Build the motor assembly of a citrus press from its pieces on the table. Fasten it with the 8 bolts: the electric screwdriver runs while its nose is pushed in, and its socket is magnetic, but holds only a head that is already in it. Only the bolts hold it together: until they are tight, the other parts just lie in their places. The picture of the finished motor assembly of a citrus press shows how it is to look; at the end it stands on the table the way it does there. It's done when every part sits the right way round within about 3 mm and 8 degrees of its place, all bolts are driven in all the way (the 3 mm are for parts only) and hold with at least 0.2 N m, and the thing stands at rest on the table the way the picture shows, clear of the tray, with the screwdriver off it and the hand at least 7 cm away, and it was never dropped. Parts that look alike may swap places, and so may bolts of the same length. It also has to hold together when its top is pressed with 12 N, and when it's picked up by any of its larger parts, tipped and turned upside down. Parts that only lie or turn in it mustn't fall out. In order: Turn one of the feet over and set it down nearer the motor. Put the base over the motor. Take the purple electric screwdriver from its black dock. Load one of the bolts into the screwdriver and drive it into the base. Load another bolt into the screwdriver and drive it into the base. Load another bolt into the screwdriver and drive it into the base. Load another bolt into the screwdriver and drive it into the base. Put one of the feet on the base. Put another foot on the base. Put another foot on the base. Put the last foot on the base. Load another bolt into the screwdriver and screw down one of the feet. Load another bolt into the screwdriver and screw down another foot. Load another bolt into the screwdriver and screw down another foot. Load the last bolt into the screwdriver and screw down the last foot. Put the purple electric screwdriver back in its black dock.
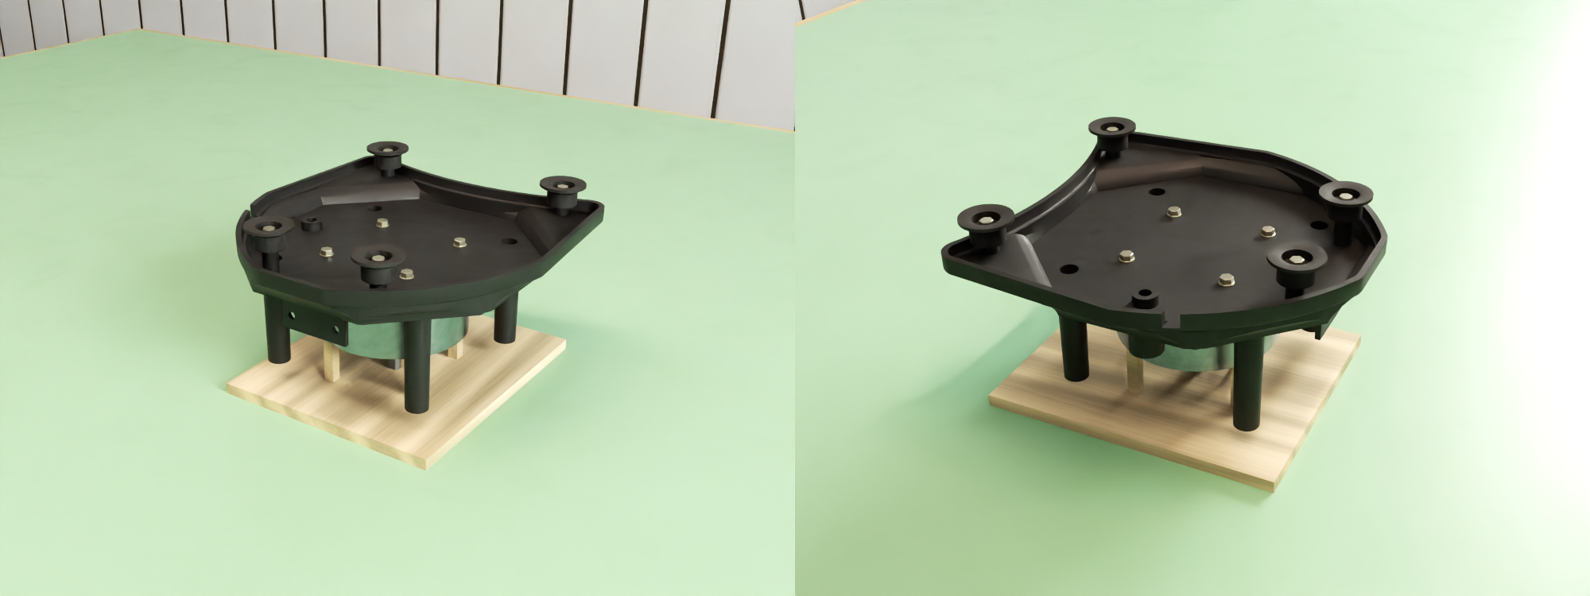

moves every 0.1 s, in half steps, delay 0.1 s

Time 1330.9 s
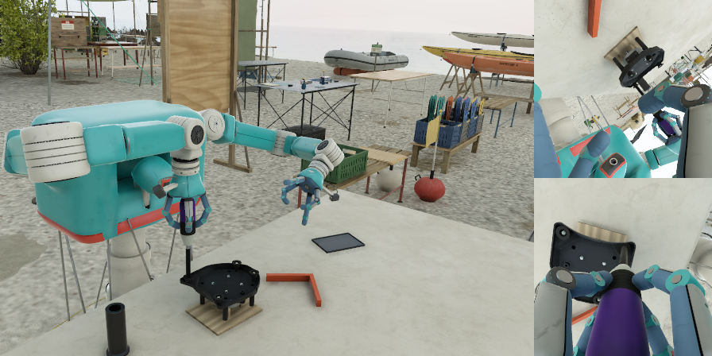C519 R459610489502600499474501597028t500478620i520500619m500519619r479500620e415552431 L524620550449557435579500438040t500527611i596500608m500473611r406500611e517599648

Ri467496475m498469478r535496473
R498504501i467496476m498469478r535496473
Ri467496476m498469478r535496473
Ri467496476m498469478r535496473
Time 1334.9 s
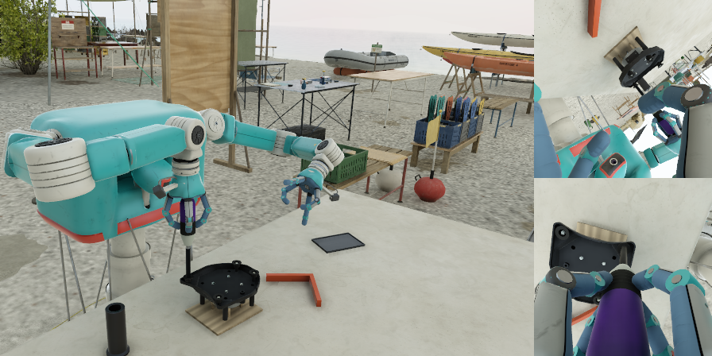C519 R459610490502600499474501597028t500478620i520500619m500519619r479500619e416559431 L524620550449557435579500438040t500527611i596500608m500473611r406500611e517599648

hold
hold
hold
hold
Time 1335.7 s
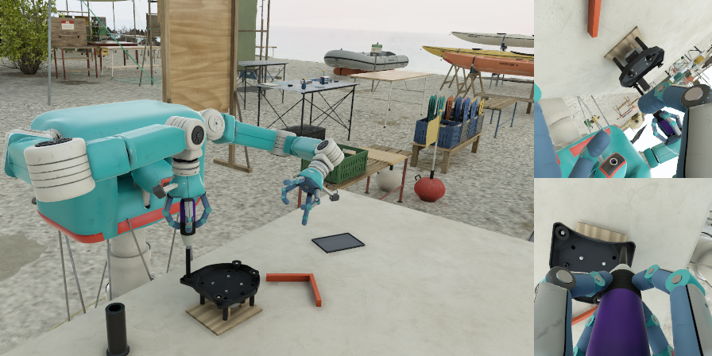C519 R459610490502600499474501597028t500478620i520500619m500519619r479500619e416559431 L524620550449557435579500438040t500527611i596500608m500473611r406500611e517599648

hold
hold
hold
hold
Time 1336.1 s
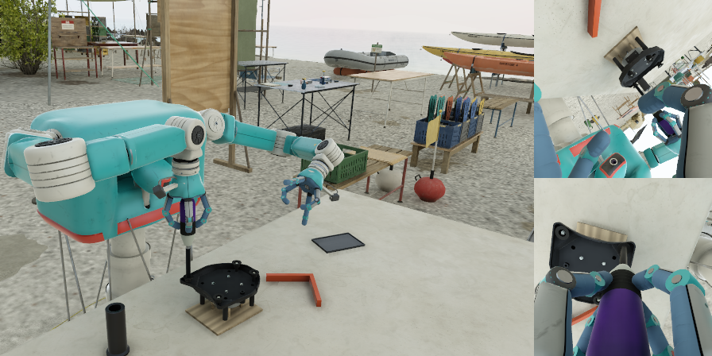C519 R459610490502600499474501597028t500478620i520500619m500519619r479500619e416559431 L524620550449557435579500438040t500527611i596500608m500473611r406500611e517599648

hold
hold
hold
hold
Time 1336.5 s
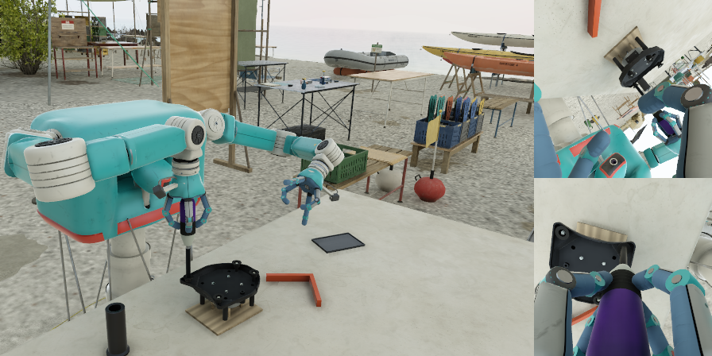C519 R459610490502600499474501597028t500478620i520500619m500519619r479500619e416559431 L524620550449557435579500438040t500527611i596500608m500473611r406500611e517599648

hold
hold
hold
hold
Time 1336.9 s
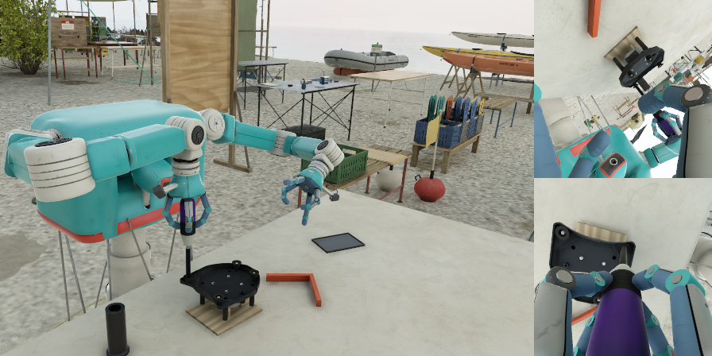C519 R459610490502600499474501597028t500478620i520500619m500519619r479500619e416559431 L524620550449557435579500438040t500527611i596500608m500473611r406500611e517599648

hold
hold
hold
hold
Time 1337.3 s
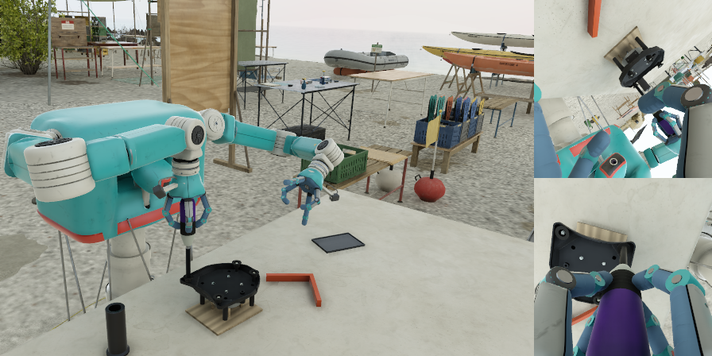C519 R459610490502600499474501597028t500478620i520500619m500519619r479500619e416559431 L524620550449557435579500438040t500527611i596500608m500473611r406500611e517599648

hold
hold
hold
hold
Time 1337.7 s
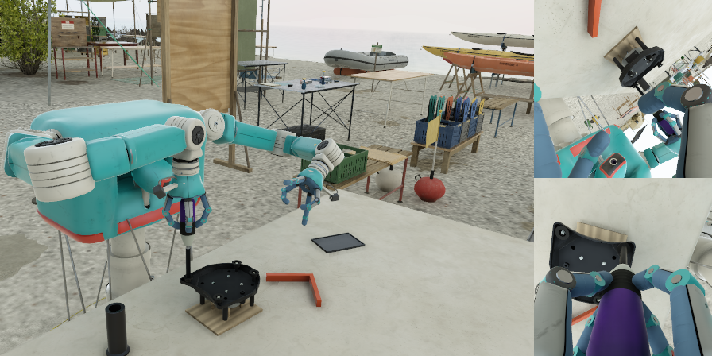C519 R459610490502600499474501597028t500478620i520500619m500519619r479500619e416559431 L524620550449557435579500438040t500527611i596500608m500473611r406500611e517599648

hold
hold
hold
hold
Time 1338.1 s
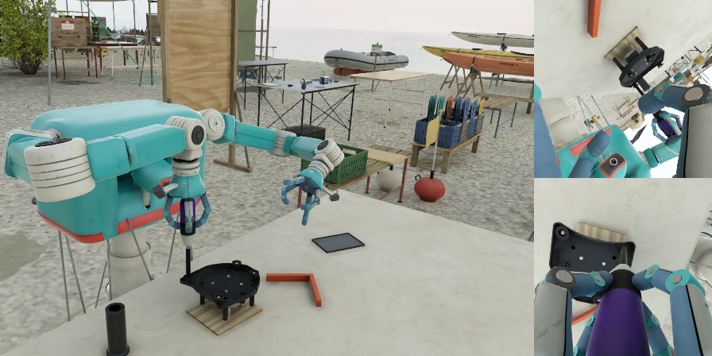C519 R459610490502600499474501597028t500478620i520500619m500519619r479500619e416559431 L524620550449557435579500438040t500527611i596500608m500473611r406500611e517599648

hold
hold
hold
hold
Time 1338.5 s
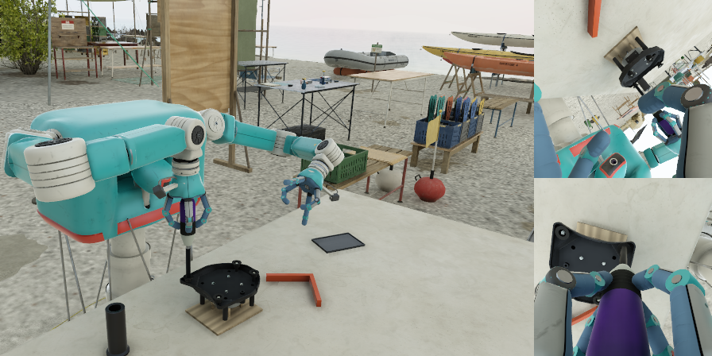C519 R459610490502600499474501597028t500478620i520500619m500519619r479500619e416559431 L524620550449557435579500438040t500527611i596500608m500473611r406500611e517599648

hold
hold
hold
hold
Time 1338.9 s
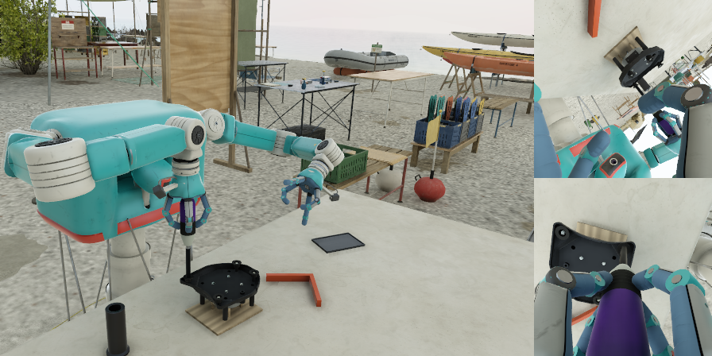C519 R459610490502600499474501597028t500478620i520500619m500519619r479500619e416559431 L524620550449557435579500438040t500527611i596500608m500473611r406500611e517599648

hold
hold
hold
hold
